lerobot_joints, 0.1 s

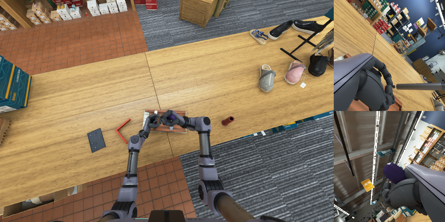R joints 2 -6 92 111 -86 -16, 369 35 1074, -53 83 19, 78 39 49, 0, tips 35 64 103, 21 39 66, 5 38 66, -11 34 62, -26 31 59. L joints -11 -8 93 73 -33 6, 460 37 878, 34 -93 -12, -92 -36 17, 0, tips 16 -41 107, 21 -51 109, 5 -43 68, -12 -41 60, -27 -39 55. Torso joints 558. Base. Head 0 69. Camera 216 0 1645, 36 0 -93, 0 -100 0
{"right_j1.pos": 1.9, "right_j2.pos": -5.6, "right_j3.pos": 91.8, "right_j4.pos": 110.7, "right_j5.pos": -86.0, "right_j6.pos": -15.5, "right_grip.pos": 0, "right_thumb_x.pos": 34.9, "right_thumb_y.pos": 63.8, "right_thumb_z.pos": 102.7, "right_index_x.pos": 21.3, "right_index_y.pos": 38.9, "right_index_z.pos": 66.4, "right_middle_x.pos": 5.0, "right_middle_y.pos": 38.0, "right_middle_z.pos": 66.4, "right_ring_x.pos": -10.8, "right_ring_y.pos": 33.5, "right_ring_z.pos": 62.3, "right_little_x.pos": -25.7, "right_little_y.pos": 31.1, "right_little_z.pos": 59.2, "left_j1.pos": -11.4, "left_j2.pos": -8.2, "left_j3.pos": 93.2, "left_j4.pos": 73.2, "left_j5.pos": -32.7, "left_j6.pos": 6.4, "left_grip.pos": 0, "left_thumb_x.pos": 15.7, "left_thumb_y.pos": -40.7, "left_thumb_z.pos": 107.5, "left_index_x.pos": 21.2, "left_index_y.pos": -50.7, "left_index_z.pos": 109.1, "left_middle_x.pos": 5.0, "left_middle_y.pos": -43.4, "left_middle_z.pos": 67.7, "left_ring_x.pos": -11.6, "left_ring_y.pos": -41.4, "left_ring_z.pos": 59.6, "left_little_x.pos": -27.4, "left_little_y.pos": -38.7, "left_little_z.pos": 54.6, "t1.pos": 557.9, "forward.pos": 0.0, "left.pos": 0.0, "turn_left.pos": 0.0, "pan.pos": 0.0, "tilt.pos": 68.7}

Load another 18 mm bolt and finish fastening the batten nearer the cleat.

{"right_j1.pos": 2.0, "right_j2.pos": -5.5, "right_j3.pos": 92.0, "right_j4.pos": 110.5, "right_j5.pos": -86.0, "right_j6.pos": -15.5, "right_grip.pos": 0, "right_thumb_x.pos": 34.5, "right_thumb_y.pos": 65.3, "right_thumb_z.pos": 101.6, "right_index_x.pos": 21.3, "right_index_y.pos": 44.8, "right_index_z.pos": 59.3, "right_middle_x.pos": 6.0, "right_middle_y.pos": 47.1, "right_middle_z.pos": 57.5, "right_ring_x.pos": -10.8, "right_ring_y.pos": 41.5, "right_ring_z.pos": 53.4, "right_little_x.pos": -26.7, "right_little_y.pos": 40.3, "right_little_z.pos": 46.5, "left_j1.pos": -11.5, "left_j2.pos": -8.6, "left_j3.pos": 93.6, "left_j4.pos": 72.2, "left_j5.pos": -32.8, "left_j6.pos": 7.1, "left_grip.pos": 0, "left_thumb_x.pos": 16.5, "left_thumb_y.pos": -43.7, "left_thumb_z.pos": 106.4, "left_index_x.pos": 21.3, "left_index_y.pos": -47.5, "left_index_z.pos": 107.1, "left_middle_x.pos": 5.0, "left_middle_y.pos": -43.4, "left_middle_z.pos": 68.3, "left_ring_x.pos": -11.4, "left_ring_y.pos": -41.5, "left_ring_z.pos": 59.5, "left_little_x.pos": -27.1, "left_little_y.pos": -38.7, "left_little_z.pos": 54.5, "t1.pos": 558.0, "forward.pos": 0.0, "left.pos": 0.0, "turn_left.pos": 0.0, "pan.pos": 0.0, "tilt.pos": 68.7}
